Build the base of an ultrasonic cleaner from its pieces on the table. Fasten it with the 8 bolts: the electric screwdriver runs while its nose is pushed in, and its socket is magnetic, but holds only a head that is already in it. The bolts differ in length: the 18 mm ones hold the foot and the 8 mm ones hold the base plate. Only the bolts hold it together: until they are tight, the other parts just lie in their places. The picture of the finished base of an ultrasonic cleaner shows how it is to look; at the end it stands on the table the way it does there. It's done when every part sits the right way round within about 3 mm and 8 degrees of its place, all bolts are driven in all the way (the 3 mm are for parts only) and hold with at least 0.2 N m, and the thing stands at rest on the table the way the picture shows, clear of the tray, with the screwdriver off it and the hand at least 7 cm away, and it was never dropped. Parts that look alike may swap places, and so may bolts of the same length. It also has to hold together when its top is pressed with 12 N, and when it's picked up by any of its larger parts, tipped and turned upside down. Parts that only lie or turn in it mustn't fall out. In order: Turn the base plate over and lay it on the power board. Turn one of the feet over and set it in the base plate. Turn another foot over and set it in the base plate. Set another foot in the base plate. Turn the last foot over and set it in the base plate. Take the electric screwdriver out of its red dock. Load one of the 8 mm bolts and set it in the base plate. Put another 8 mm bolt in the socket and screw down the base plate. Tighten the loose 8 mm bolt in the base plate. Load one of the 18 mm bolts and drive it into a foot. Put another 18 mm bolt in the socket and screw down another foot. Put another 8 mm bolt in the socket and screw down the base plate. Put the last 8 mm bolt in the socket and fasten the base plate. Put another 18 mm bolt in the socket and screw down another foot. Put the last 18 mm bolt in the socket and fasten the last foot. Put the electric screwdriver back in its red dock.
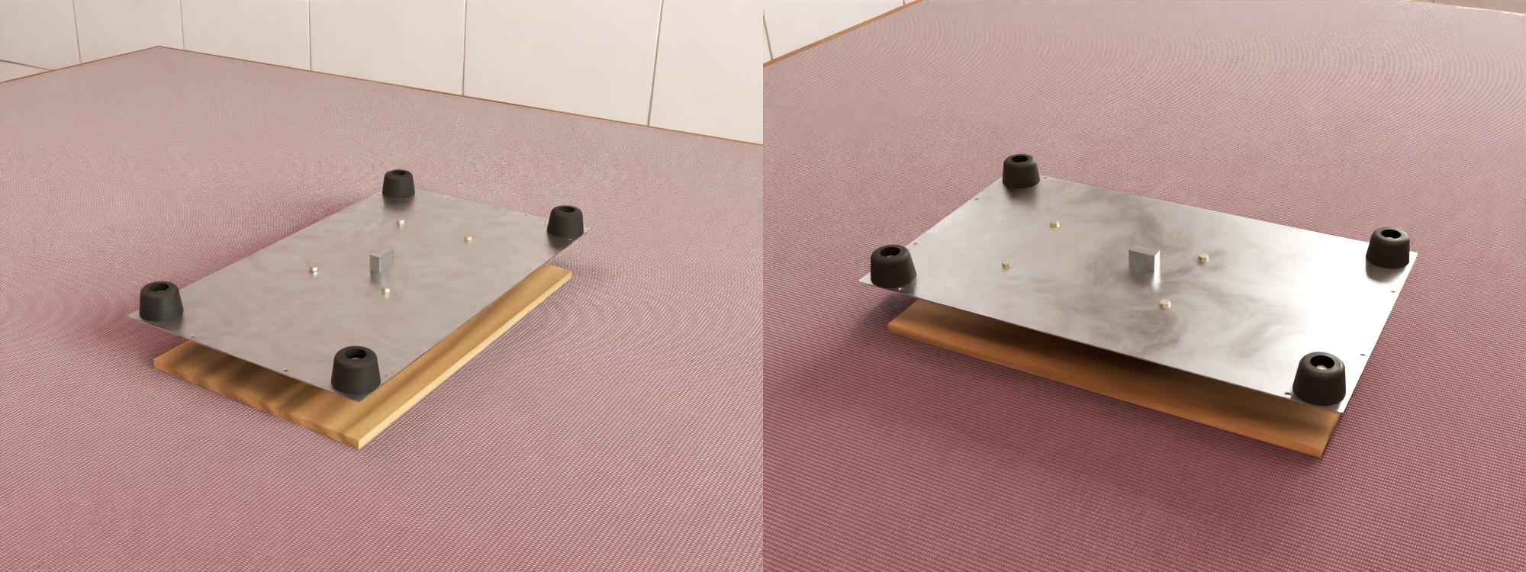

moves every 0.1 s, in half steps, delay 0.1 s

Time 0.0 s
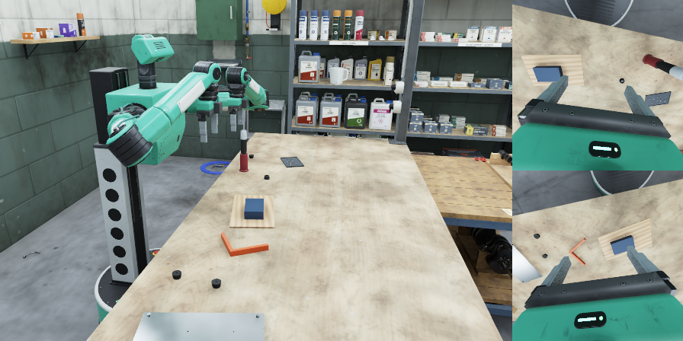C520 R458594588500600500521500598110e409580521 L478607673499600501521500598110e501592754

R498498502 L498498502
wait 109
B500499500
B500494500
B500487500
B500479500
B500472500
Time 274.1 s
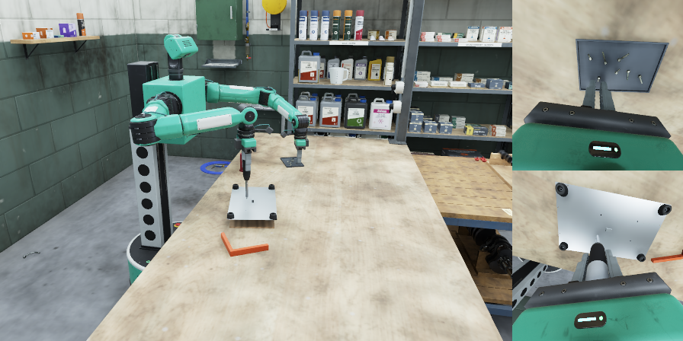C520 R489637625500600500532500405031e401589597 L556676758499600500497500600009e514603841

R500498502
hold
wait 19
R498498502
R498500500
R498500498
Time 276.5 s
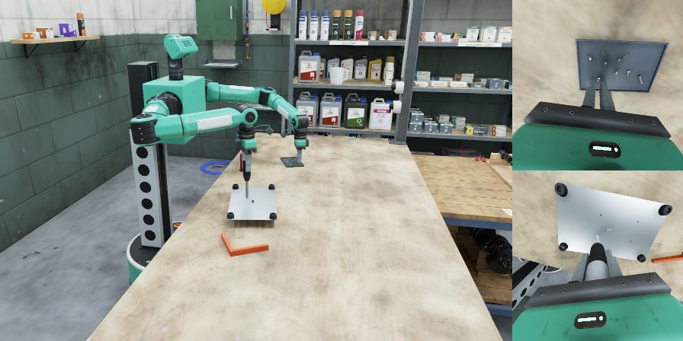C520 R489638625500600500532500405031e401590597 L556676758499600500497500600009e514603841

R499500494
R502500498
R506500505
R499500508
R491500507
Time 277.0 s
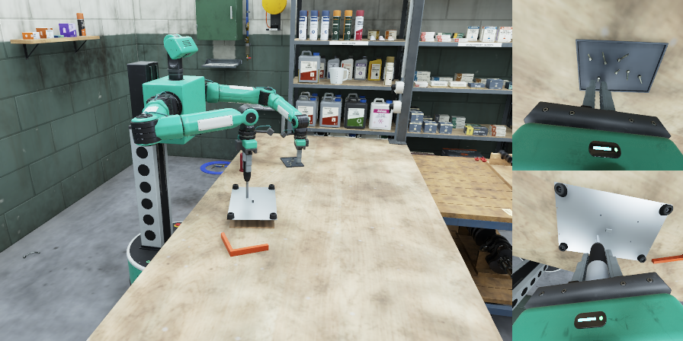C520 R490638625499600500532501405031e401590597 L556676758499600500497500600009e514603840

R490502499
R493502491
R503502492
R510500499
R505500509
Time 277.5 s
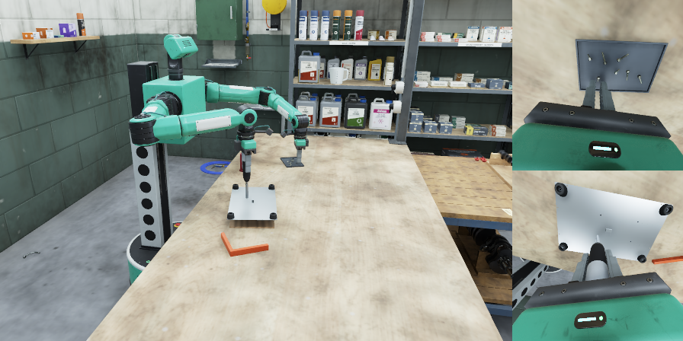C520 R489638624499600502532502405031e400590597 L556676759499600500497500600009e514603840

R497500514
R487500505
R485500492
R497500490
R511500495
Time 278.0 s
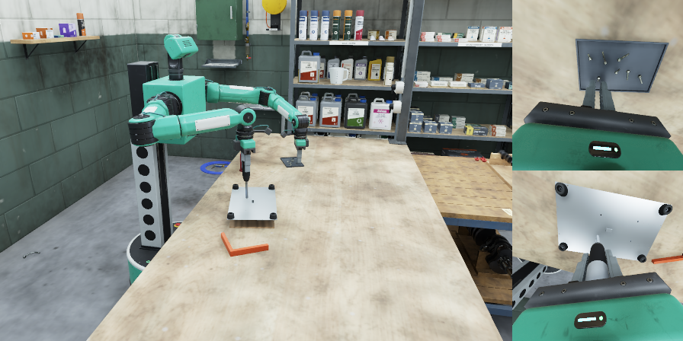C520 R488638625502600501532501405031e399590597 L556676759499600500497500600009e514603840

R509500507
R500498518
R489498513
R482498500
R493498489
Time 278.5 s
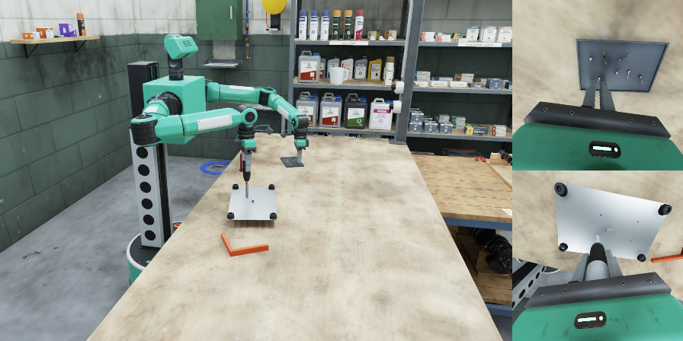C520 R489638626501600499532499405031e401590597 L556676758499600500497500600009e514603840

R509498487
R514498501
R510498517
R501498514
R494496501
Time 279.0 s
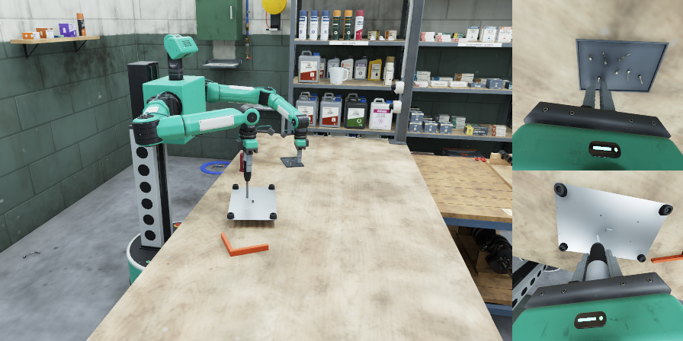C520 R490638626498600498531499405031e402590597 L556676758499600500497500600009e514603840

R492496497502500496500
hold
hold
hold
hold
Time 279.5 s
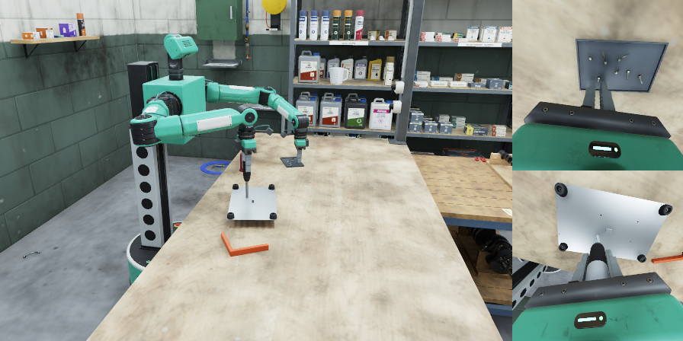C520 R489638625500600500532500405031e400590597 L556676759499600500497500600009e514603841

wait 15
R500500502
R500504502
R502510502
R502512500
R500510500
hold
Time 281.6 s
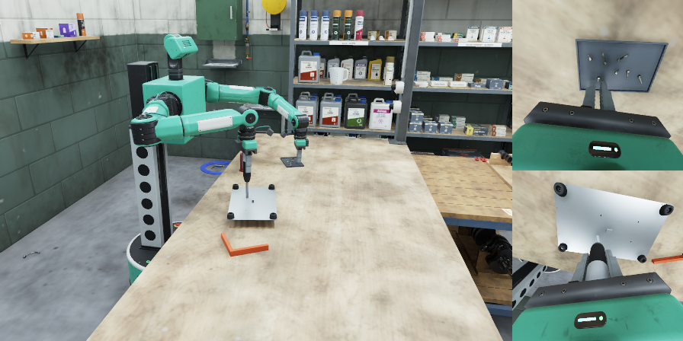C520 R489639625499600500532500405031e401590597 L556676759499600500497500600009e514603840

hold
R500508500
hold
hold
R498508500
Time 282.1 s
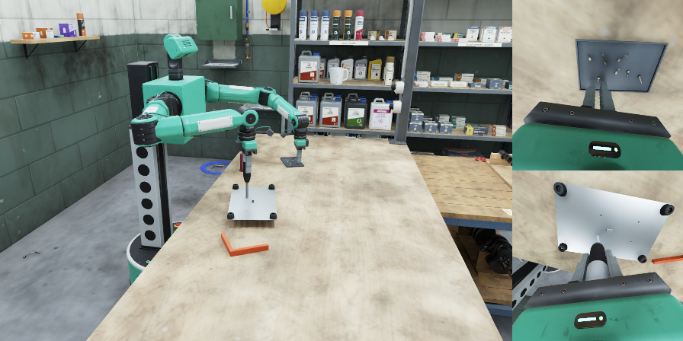C520 R489639625499600500532501405031e401590597 L556676759499600500497500600009e514603840

hold
hold
R500508500
R500504500
R500498500
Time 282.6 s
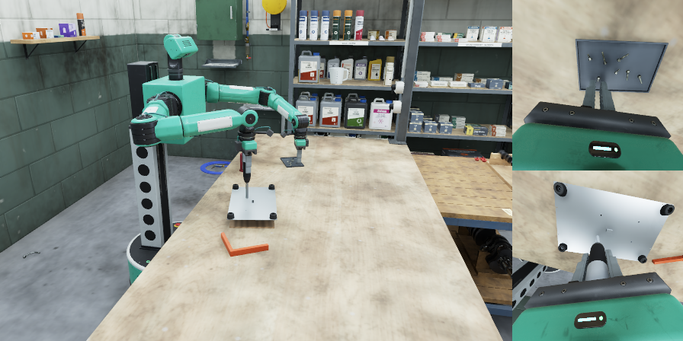C520 R489639625499600500532501405031e401591597 L556676759499600500497500600009e514603840

R500494500
hold
hold
hold
hold
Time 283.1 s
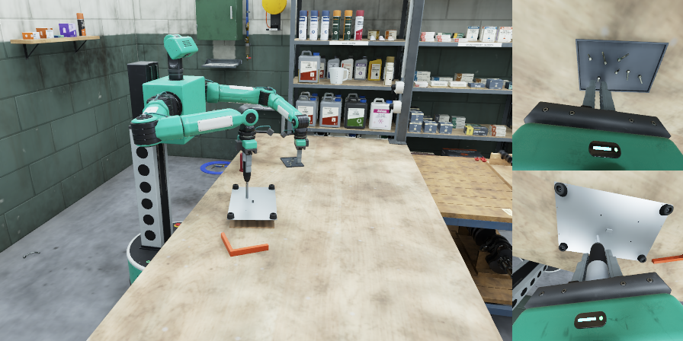C520 R489638625499600500532501405031e401590597 L556676759499600500497500600009e514603840

hold
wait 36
L500502502
L500506502
L500510502
L500510502
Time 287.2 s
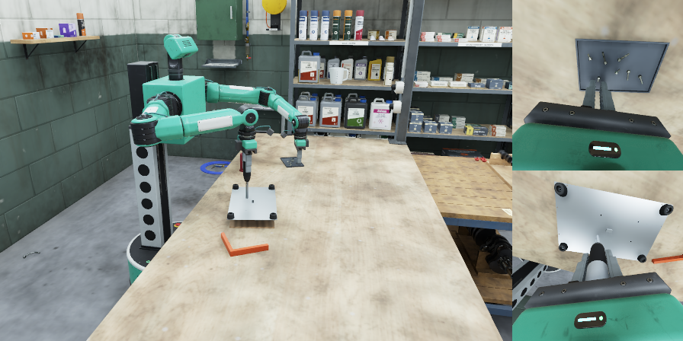C520 R489638625499600500532501405031e401590597 L556677759499600500497500600009e514604840

L498508502
L498504502
L498502502
L498500502500500500503
L498500500500500500503
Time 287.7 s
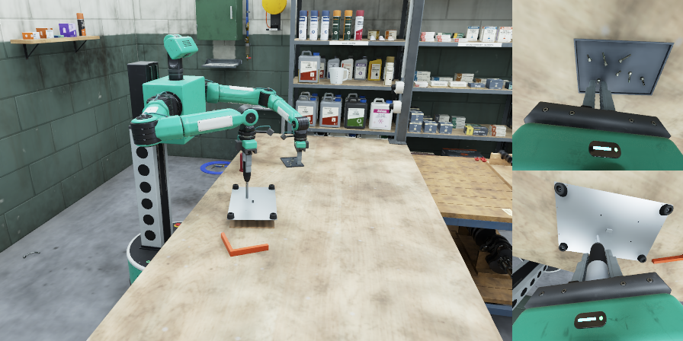C520 R489638625499600500532501405031e401590597 L556678759499600500497500600009e514605840

L498500502500500500494
hold
L500500502
hold
hold
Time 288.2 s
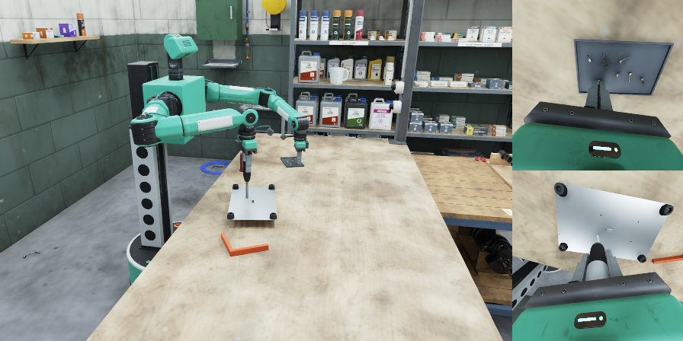C520 R489638625499600500532501405031e401590597 L556678759499600500497500600003e514605840

L500500502500500500495
hold
hold
hold
hold
